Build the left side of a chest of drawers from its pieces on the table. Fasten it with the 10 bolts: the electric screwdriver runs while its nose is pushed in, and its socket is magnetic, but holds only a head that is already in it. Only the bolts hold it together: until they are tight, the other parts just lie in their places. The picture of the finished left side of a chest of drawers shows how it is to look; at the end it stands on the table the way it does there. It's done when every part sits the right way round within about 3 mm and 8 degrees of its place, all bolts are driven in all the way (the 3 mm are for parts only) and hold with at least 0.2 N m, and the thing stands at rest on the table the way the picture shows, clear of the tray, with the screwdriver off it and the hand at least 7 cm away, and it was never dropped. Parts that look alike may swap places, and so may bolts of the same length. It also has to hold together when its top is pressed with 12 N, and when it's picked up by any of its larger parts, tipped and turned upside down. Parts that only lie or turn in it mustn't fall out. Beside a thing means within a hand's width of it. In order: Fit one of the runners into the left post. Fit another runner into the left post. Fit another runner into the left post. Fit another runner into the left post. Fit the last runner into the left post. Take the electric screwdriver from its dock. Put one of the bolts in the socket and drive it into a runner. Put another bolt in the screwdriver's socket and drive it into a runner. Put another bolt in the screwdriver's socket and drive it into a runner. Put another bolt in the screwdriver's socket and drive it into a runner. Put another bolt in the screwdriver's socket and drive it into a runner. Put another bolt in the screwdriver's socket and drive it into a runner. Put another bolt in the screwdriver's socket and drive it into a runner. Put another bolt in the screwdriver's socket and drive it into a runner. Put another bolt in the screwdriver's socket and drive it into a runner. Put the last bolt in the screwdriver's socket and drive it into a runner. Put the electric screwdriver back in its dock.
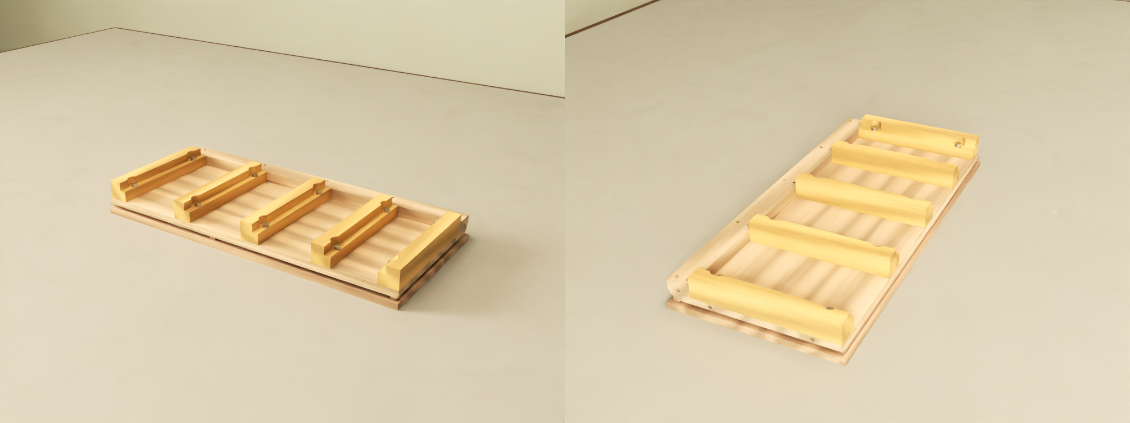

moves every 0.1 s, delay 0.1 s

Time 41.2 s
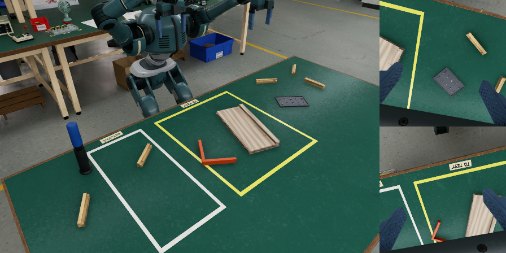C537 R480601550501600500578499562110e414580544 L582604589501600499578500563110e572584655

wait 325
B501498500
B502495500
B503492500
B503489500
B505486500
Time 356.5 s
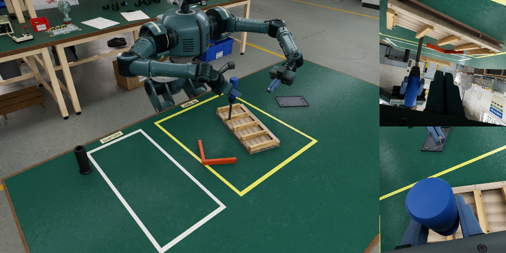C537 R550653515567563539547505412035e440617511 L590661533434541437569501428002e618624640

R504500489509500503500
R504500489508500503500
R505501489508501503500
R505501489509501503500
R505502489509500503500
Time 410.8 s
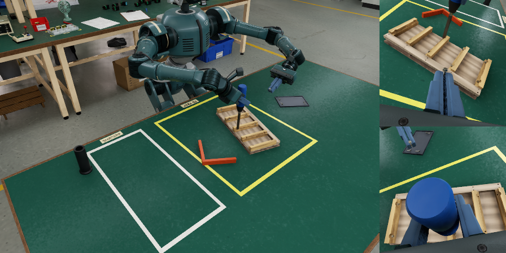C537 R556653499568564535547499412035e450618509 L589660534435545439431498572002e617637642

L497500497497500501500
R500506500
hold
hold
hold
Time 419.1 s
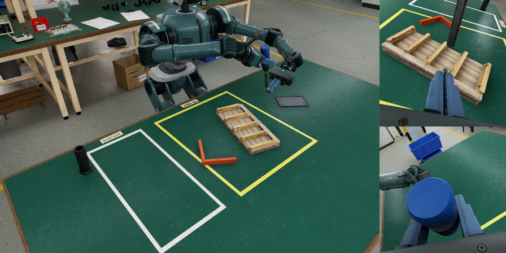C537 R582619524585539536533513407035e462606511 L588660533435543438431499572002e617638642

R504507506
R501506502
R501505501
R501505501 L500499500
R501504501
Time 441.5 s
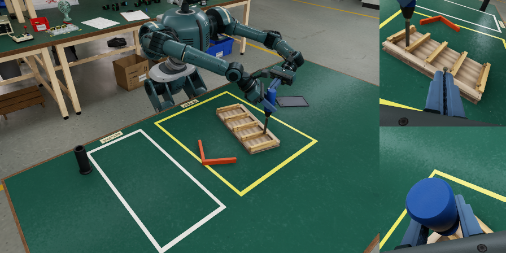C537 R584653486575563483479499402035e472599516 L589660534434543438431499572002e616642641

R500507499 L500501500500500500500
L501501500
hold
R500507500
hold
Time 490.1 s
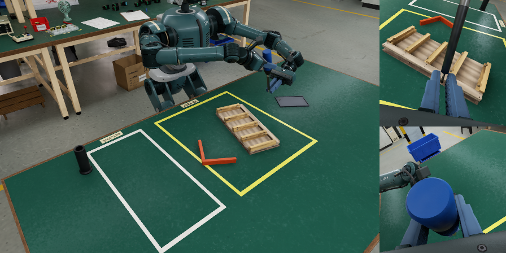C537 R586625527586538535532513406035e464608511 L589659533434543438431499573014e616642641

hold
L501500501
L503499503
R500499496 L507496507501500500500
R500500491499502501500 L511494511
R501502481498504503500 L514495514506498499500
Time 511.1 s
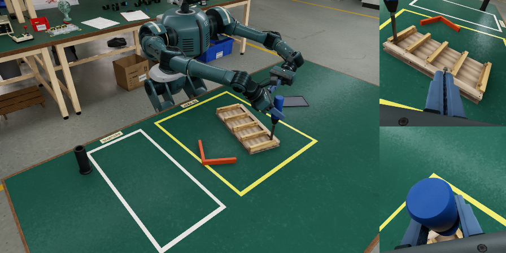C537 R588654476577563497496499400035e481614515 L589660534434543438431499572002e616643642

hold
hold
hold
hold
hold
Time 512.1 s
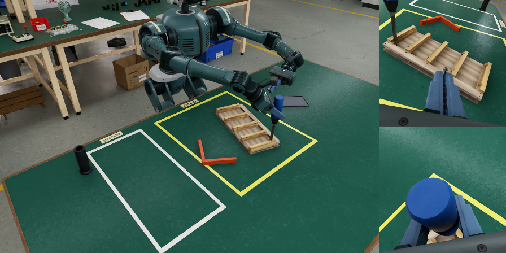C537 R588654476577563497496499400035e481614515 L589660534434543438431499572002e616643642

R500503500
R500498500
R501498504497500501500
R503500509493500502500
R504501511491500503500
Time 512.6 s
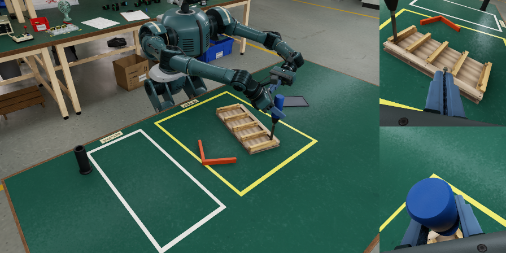C537 R588653477576564494496495400035e480612515 L589660534434543438431499572002e616643642

R504501511491500503500
R503501511491500503500
R503502511491500503500
R503503512491499503500
R503503512491499503500
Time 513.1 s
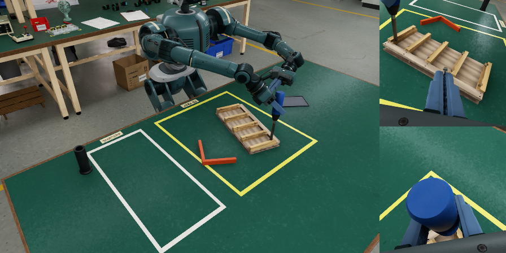C537 R590654483572567482497477403035e481603517 L589660534434543438431499572002e616643642

R503504512491500503500
R503504511491500503500
R502501507494500503500
R501497502e500499500
R500494499
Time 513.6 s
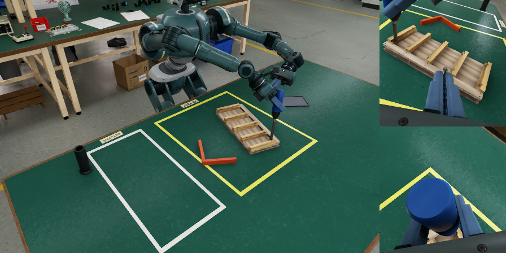C537 R592656488569567473499463407035e485596521 L589660534434543438431499572002e616642642

R500492499
R500487503501499499500
R499480507502498498500
R497473513505495497500
R497468520508492495500
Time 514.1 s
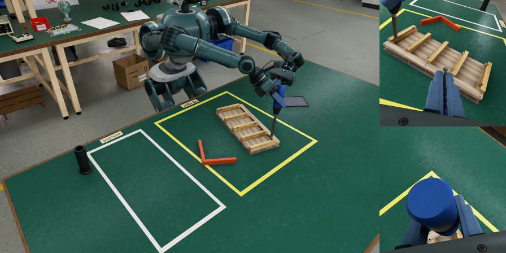C537 R592649490571567476501466406035e481595520 L589660534434543438431499572002e616642642

R495465528511488493500
R493463535514485491500
R492464538515484491500
R493467538516484491500
R493471538516483491500
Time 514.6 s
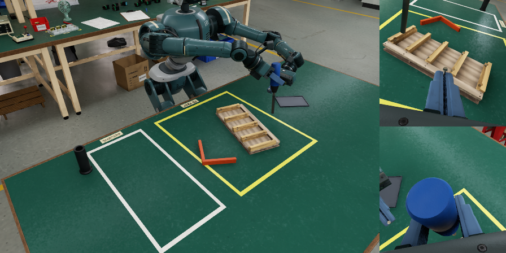C537 R589629507582557510521487403035e469601514 L589660534434543438431499572002e616642642

R491475538516483491500
R491482535514486493500
R493489528511488494500
R497498520508491496500
R500505512504496498500
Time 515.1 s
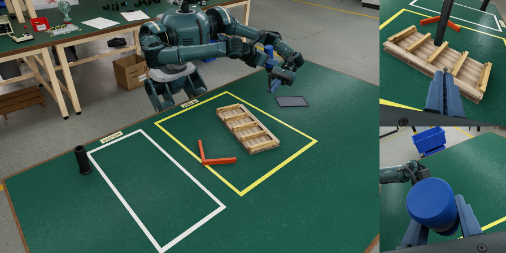C537 R585619525581538544545506411035e467611511 L589660534434543438431499572002e616642642

R501506507502498499500
R501505504
R501505502
R501504502
R501503501
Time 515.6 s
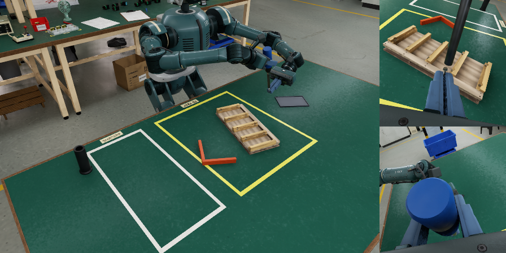C537 R585622528580536547548508413035e468614511 L589660534434543438431499572002e616642642

R501503501
R500502501
R500501501
hold
hold
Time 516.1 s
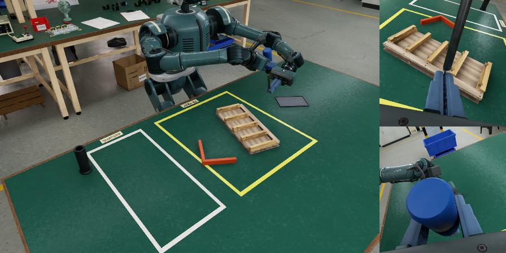C537 R586624528580536547548508413035e468614511 L589660534434543438431499572002e616642642

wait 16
R500500500
R500501498
R500501497
hold
R500500499
hold
hold
R500501500
R500502501
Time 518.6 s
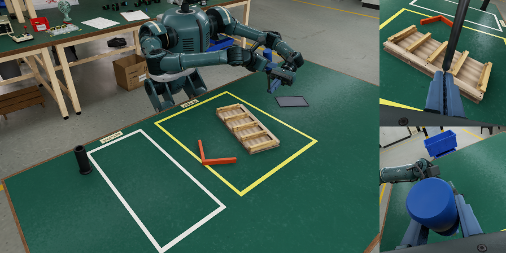C537 R586624528580536548548508413035e468615511 L589660533435543438431499572002e616642642

R501503502
R501505502
R502506502
R502506502 L499497500
R502505502
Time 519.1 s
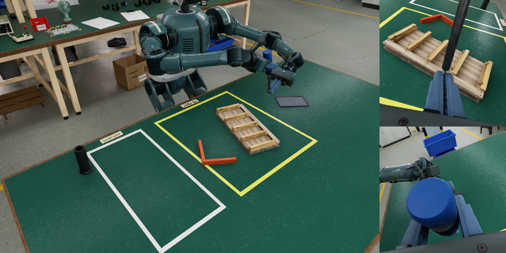C537 R586625528580536547548508413035e468616511 L590661534435544438431499572002e616642642

hold
hold
R500502501
R499499500
R499498499
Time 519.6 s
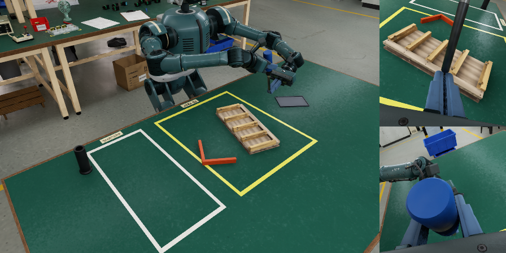C537 R586626528580536548548508413035e468616511 L590661534435543438431499572002e616642642

R500499500
hold
hold
hold
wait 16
L500499500500500500514
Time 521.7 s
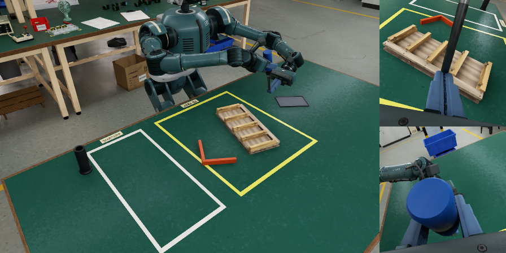C537 R586625528580536548548508413035e468616511 L589660534435543438431499572001e616642642

L500499500500500500513
hold
hold
hold
L501500501
L502499503
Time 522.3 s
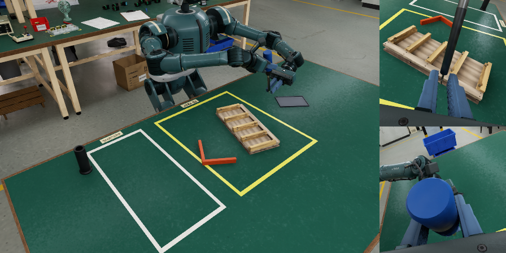C537 R586626528580536547548508413035e468616511 L589660534435543438431499572014e616642642

R499499496500501500500e498495500 L505496505
R497499491499502501500 L507494508
R494501480498503503500 L509493510
R491504468497505504500 L510493510
R488504458496507505500 L509494507
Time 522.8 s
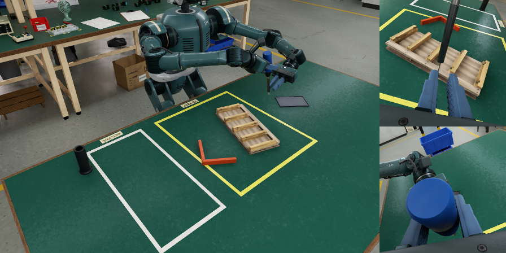C537 R585626524581539545546508411035e467613511 L592658537435543438431499572014e616641644

R486504453496507507500 L505497504
R485506451496508507500 L503498502
R485507450495509506500
R484509450495509506500
R484511451496508507500
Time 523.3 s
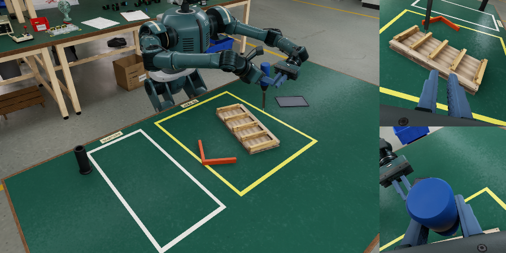C537 R577629498581551529531505405035e464611511 L595656539435543438431499572014e617640646

R485513452496508506500
R487514456495508506500
R489516464496507505500
R492517473497505503500
R496518484498503502500
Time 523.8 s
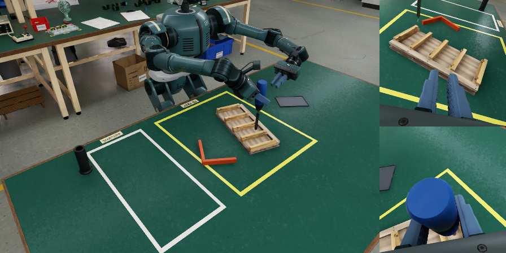C537 R569637473577562513517500401035e468611512 L595656539435543438431499572014e617640646

R499517493
R499513498
R499508500
R499503501
hold
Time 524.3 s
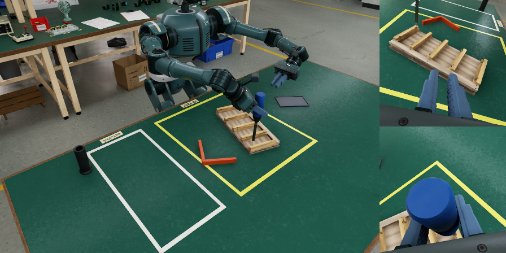C537 R567646469577563510514499401035e469615511 L595656539435543438431499572014e617640646

R500499500
hold
hold
hold
hold
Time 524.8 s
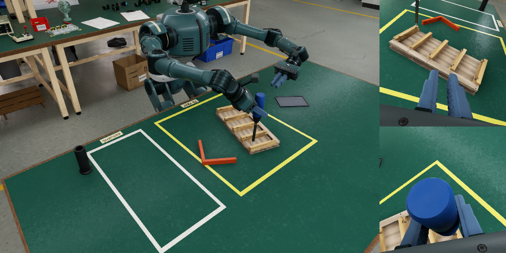C537 R567646469577563510514499401035e469615511 L595656539435543438431499572014e617640646

hold
hold
hold
hold
hold
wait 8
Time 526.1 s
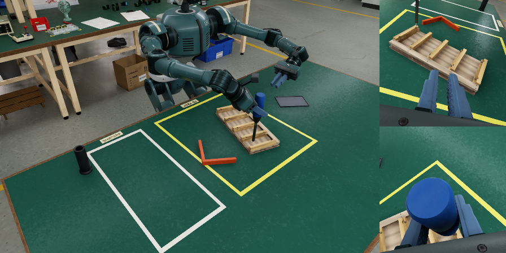C537 R567646469577563510514499401035e469615511 L595656539435543438431499572014e617640646

hold
hold
hold
hold
hold
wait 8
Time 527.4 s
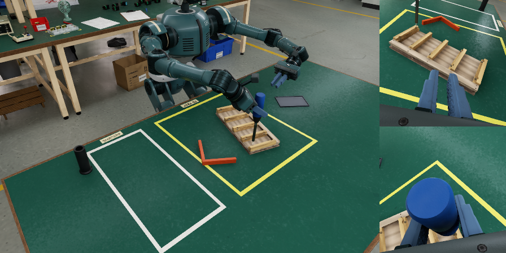C537 R567646469577563510514499401035e469615511 L595656539435543438431499572014e617640646

hold
R500500500
R500503500
R500505500
R499504500
R499502500
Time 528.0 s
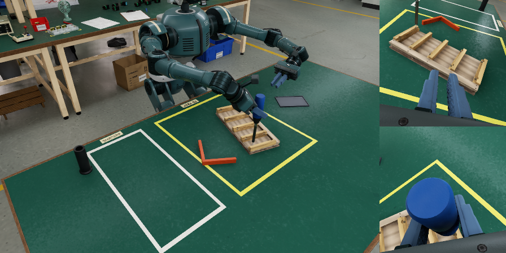C537 R568648468577563510514499401035e469616511 L595656539435543438431499572014e617640646

hold
R500501501
R499502501
R499503500
R499504500
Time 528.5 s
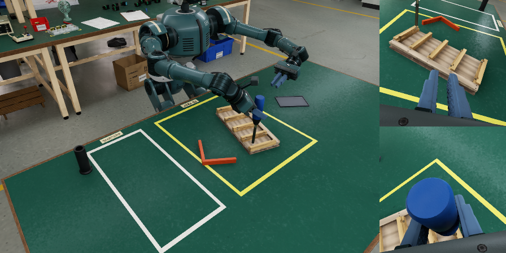C537 R567649469577563510514499401035e468617511 L595656539435543438431499572014e617640646

R500503500
R500502500
R500502500
hold
R501500500
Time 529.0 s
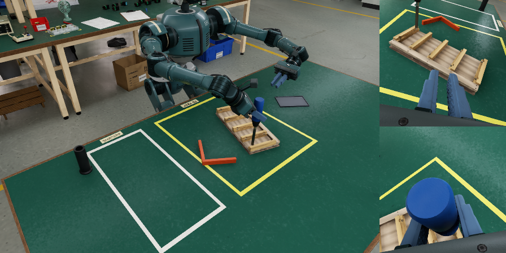C537 R567651469577563510514499401035e468618511 L595656539435543438431499572014e617640646

hold
hold
hold
hold
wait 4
R500500500
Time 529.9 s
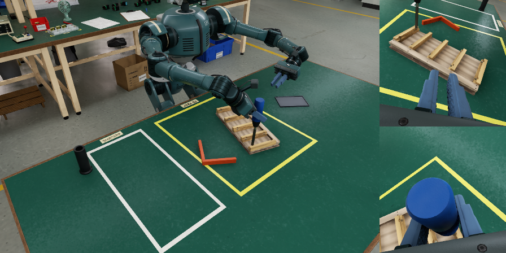C537 R568651469576564510514499401035e469618511 L595656539435543438431499572014e617640646

R500502500
R499504500
R499506500
R500509500
R500509500
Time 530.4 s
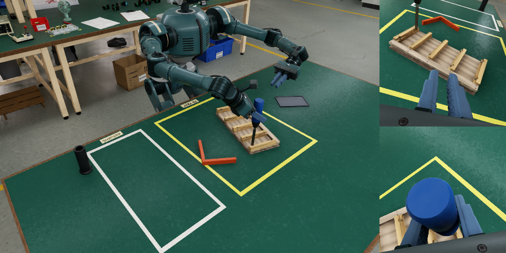C537 R567652469577563510514499401035e468618511 L595656539435543438431499572014e617640646

hold
hold
hold
hold
R501508500
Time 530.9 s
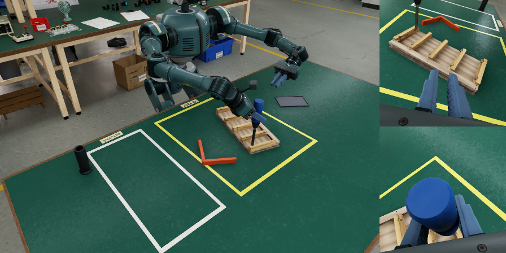C537 R567652469577563510514499401035e468618511 L595656539435543438431499572014e617640646

hold
hold
hold
hold
hold
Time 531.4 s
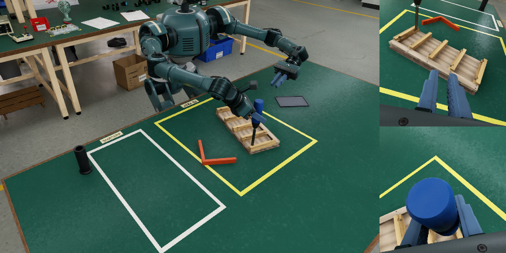C537 R567652469577563510514499401035e468619511 L595656539435543438431499572014e617640646

hold
hold
hold
hold
R500507500
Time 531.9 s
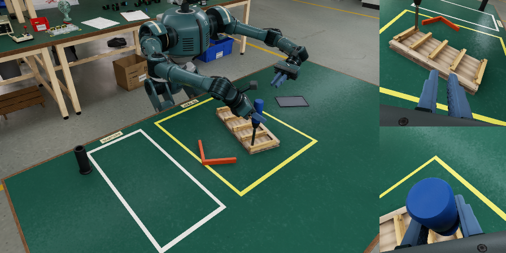C537 R567653469577563510514499401035e469619511 L595656539435543438431499572014e617640646

R500508500
hold
hold
hold
hold
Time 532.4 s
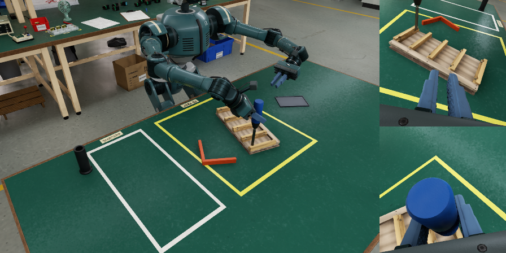C537 R567653469577563510514499401035e468619511 L595656539435543438431499572014e617640646

hold
hold
hold
hold
hold
